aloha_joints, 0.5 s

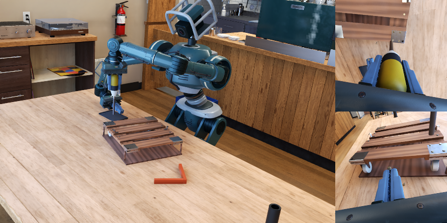R joints 59 58 -83 102 -27 42 -96, 420 -90 91, 1 96 -28, 100 -1 1, 2. L joints 105 3 -87 60 -78 100 -53, 517 -20 258, -1 -1 -100, 93 -38 -1, 35. Torso joints 313. Base. Camera 1506 1363 803, -65 -66 -36, -73 68 8
[1.826, 0.048, -1.515, 1.051, -1.368, 1.752, -0.925, 0.32, 1.029, 1.018, -1.457, 1.782, -0.464, 0.734, -1.684, 0.02, 0.313, 0.000, 0.000, 0.000]

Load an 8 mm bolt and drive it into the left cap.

[1.849, 0.015, -1.472, 1.317, -1.311, 1.730, -0.617, 0.00, 1.028, 1.018, -1.457, 1.783, -0.464, 0.733, -1.684, 0.00, 0.313, 0.000, 0.000, 0.000]
